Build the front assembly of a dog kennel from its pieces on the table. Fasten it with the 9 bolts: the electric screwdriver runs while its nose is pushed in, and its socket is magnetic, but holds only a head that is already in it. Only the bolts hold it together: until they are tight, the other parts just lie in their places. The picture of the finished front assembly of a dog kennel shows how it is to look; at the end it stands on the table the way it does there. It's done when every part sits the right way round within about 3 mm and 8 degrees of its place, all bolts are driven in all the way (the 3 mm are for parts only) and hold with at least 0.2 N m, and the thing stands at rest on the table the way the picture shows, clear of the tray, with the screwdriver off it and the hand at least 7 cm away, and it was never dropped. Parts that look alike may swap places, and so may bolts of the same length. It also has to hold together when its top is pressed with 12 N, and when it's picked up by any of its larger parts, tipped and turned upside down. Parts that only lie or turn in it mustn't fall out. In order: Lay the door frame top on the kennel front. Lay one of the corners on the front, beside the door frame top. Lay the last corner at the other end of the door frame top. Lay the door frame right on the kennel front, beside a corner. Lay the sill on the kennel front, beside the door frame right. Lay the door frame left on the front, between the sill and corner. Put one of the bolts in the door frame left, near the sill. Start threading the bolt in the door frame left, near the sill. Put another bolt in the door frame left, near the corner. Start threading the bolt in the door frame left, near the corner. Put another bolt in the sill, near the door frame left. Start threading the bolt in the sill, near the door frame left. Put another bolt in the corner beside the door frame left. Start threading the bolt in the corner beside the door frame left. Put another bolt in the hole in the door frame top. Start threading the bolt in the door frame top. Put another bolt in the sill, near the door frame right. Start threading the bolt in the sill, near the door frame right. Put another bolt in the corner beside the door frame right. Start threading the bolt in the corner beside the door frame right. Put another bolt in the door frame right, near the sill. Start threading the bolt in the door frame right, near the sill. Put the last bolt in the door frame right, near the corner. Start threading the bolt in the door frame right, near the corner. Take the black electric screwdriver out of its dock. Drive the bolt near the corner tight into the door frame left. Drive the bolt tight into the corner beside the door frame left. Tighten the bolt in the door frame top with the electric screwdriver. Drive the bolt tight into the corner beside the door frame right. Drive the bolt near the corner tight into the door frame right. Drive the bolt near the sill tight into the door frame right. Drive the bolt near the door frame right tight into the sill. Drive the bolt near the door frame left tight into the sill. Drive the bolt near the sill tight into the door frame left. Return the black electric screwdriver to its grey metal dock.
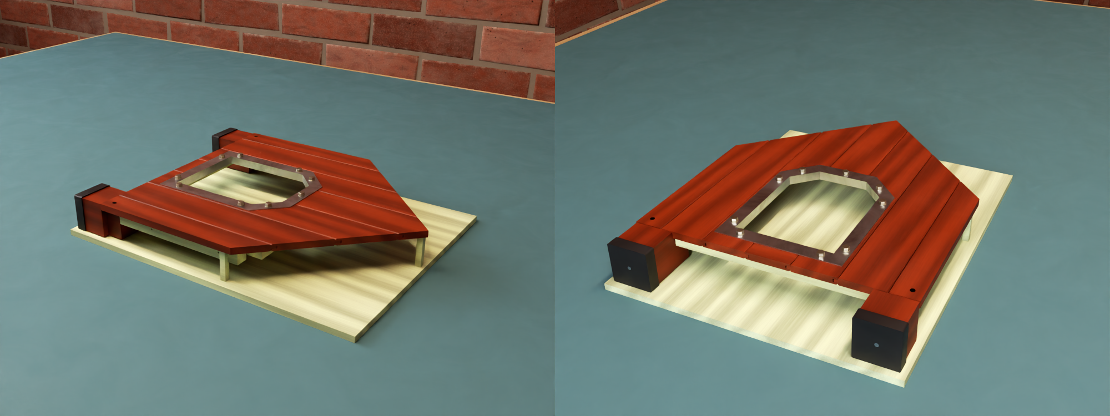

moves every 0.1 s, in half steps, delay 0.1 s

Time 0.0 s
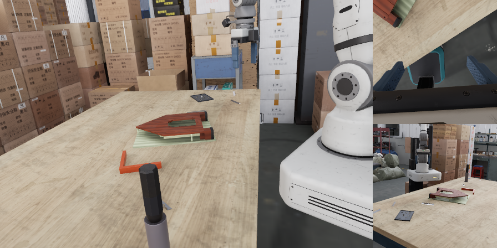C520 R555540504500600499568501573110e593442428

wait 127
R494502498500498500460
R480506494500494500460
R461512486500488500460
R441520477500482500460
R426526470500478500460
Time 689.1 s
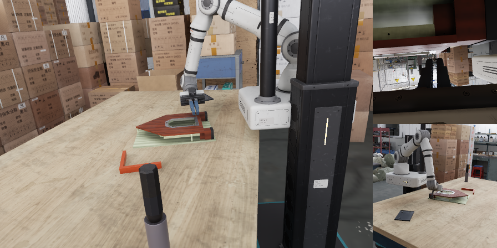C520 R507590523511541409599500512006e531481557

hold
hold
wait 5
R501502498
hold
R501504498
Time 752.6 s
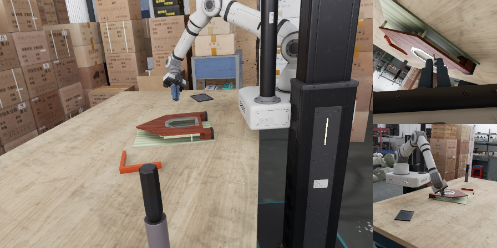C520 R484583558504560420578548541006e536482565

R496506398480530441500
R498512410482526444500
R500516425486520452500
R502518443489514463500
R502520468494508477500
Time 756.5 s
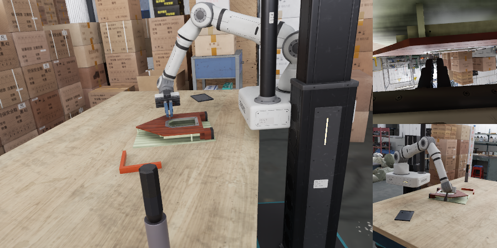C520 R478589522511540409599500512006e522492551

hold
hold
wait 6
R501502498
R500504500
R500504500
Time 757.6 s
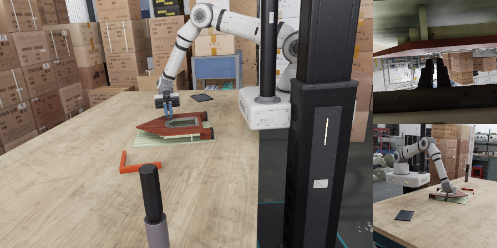C520 R478590522511540409599500512006e522492551

R500504500
R500504500
hold
hold
hold
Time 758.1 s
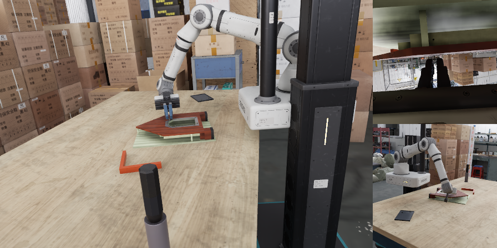C520 R478591522511540409599500512006e522493551

hold
hold
hold
hold
hold
R500504500
R500506500
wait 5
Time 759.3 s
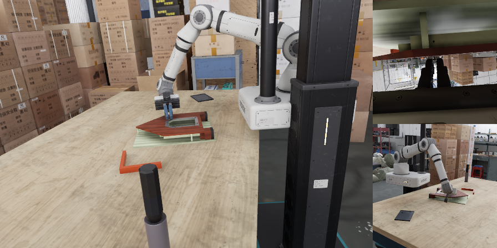C520 R478592522511540409599500512006e522494551

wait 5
R501504498
R502504497
hold
hold
hold
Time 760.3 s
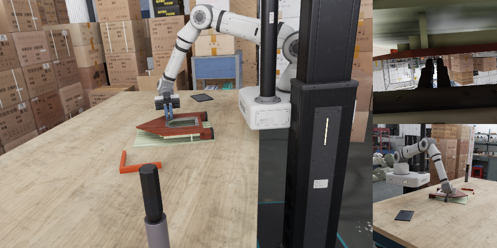C520 R478592522511540409599500512006e522494551

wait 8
R503502499
hold
hold
hold
hold
hold
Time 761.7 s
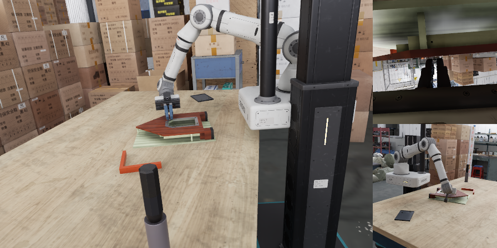C520 R478592522511540409599500512006e522494551

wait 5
R500502500500500500505
hold
hold
hold
hold
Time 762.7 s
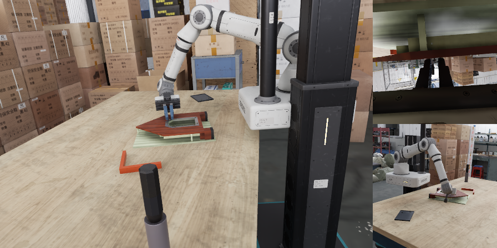C520 R478592522511540409599500512011e522494551

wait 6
R501494498502500501500
R501488498502498504503
R505484496503490514500
R508484496506480526500
R512488493508470542500
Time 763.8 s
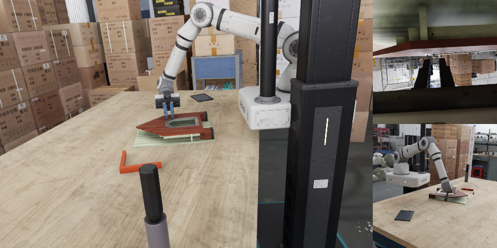C520 R479590521512542410599505515014e522491550

R514492493510460553500
R516496494511454556500
R514494497511450556500
R516496498508448556500
R514498500508446556500
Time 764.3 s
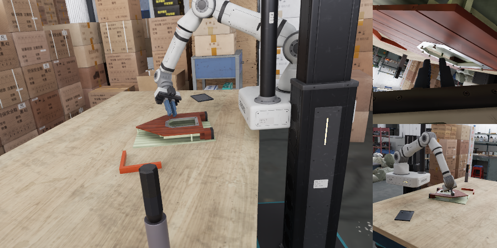C520 R483588520521559422571546553014e525480543

R512500501507444553500
R509500501505442549500
R508502503505440547500
R507502504505438547500
R507502504503438546500
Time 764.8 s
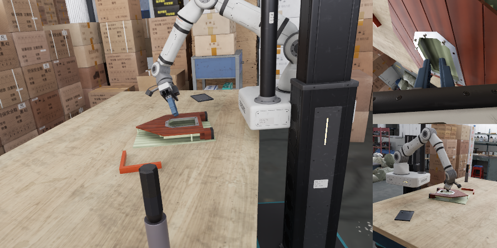C520 R485588520527574438508562578014e527473537

R506502506502438543500
R504502505502436540500
R501500506500434539500
R500500507501432537500
R498502506501432537500
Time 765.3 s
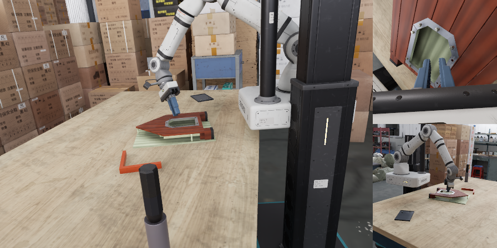C520 R486589522527585455441551563014e529468531

R497500505501432534500
R497500505500430532500
R494500506501430530500
R493502507503430528500
R492502504504428527500
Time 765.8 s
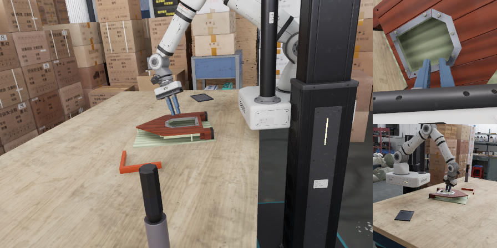C520 R485589523523593473404527511014e531463526

R489502502502426526500
R487502501503426524500
R487502501504428522500
R487500501503428521500
R486500500504426519500
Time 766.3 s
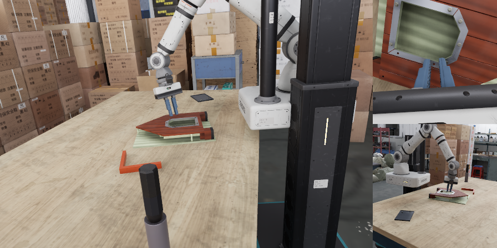C520 R482590524515598487412508454014e533461522

R485502497505426518500
R485502494508428517500
R486502495507436514500
R489506495505446511500
R492510497503464507500
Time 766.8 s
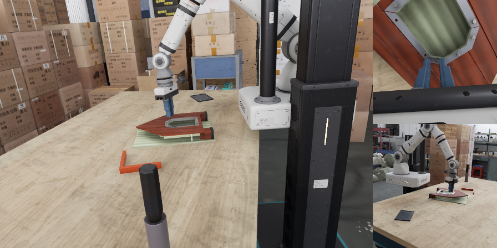C520 R478590523503600499462500407014e534459518

R497512498502482504500
R500508500501494503500
hold
R500500500
hold
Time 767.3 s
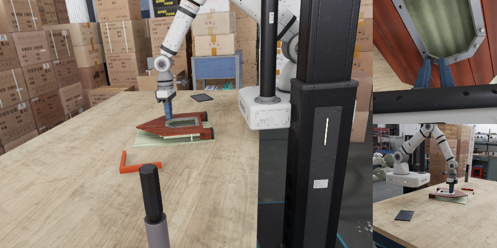C520 R478592522500600500475500403014e533460518

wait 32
R500502500
R500504500
R500506500
R502506501
R503504499
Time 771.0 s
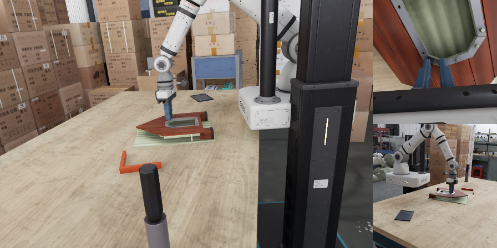C520 R478593522500600500475500403014e533460518

R501502498
hold
hold
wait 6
R501500503
hold
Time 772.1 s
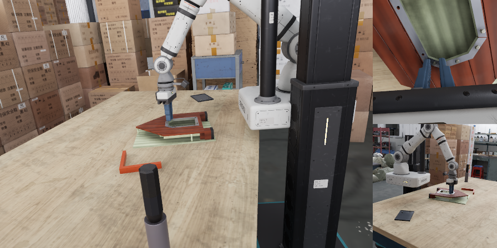C520 R478594522500600500475500403014e533460518

hold
hold
hold
R500500500
hold
hold
R500500500500500500486
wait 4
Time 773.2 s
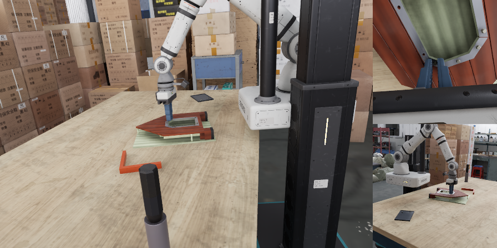C520 R478594522500600500475500403006e533461518

hold
hold
hold
hold
hold
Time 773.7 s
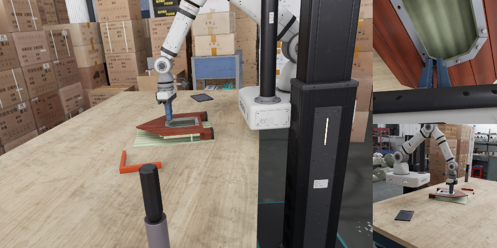C520 R478594522500600500475500403006e533461518

hold
hold
hold
hold
hold
